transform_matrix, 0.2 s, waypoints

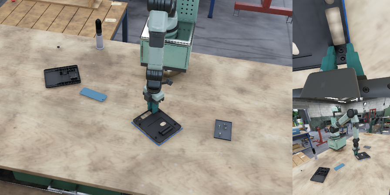R 364 -3 28, 1 0 -100, -58 -81 0, 21. Camera 1547 169 1249, -71 -12 -69, -20 98 3
matrix: 0.812 -0.583 0.006 0.364 -0.583 -0.812 0.002 -0.003 0.004 -0.005 -1.000 0.028; gripper: 0.021

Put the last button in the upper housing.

matrix: 0.810 -0.587 0.006 0.364 -0.587 -0.810 0.002 -0.004 0.004 -0.005 -1.000 0.038
